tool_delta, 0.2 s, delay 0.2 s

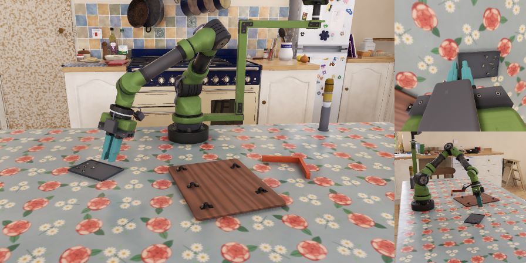R -257 363 879, -29 94 -17, -91 -21 35, 12. Camera 433, 0 31 95, 100 -1 0

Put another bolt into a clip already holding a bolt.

R478573510495506571500
